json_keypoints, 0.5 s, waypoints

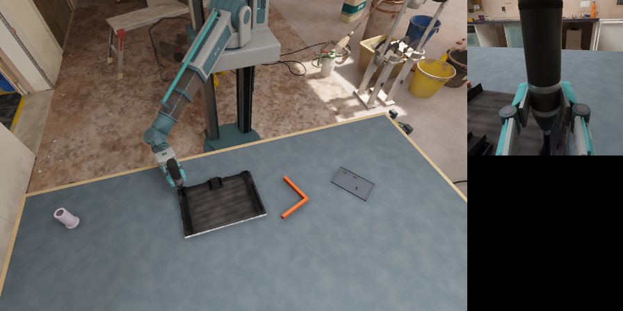R 649 -362 147, 96 26 -1, 26 -96 0, 34. Base. Camera 1177 -277 909, -59 14 -79, 27 96 -3
{"arm": {"points": [533.2, -393.7, 148.1, 641.9, -336.1, 146.5, 656.1, -387.9, 146.6]}, "base": [0.0, 0.0, 0.000]}

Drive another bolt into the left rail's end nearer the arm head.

{"arm": {"points": [533.3, -393.8, 141.5, 646.4, -352.5, 140.4, 651.7, -371.8, 140.5]}}
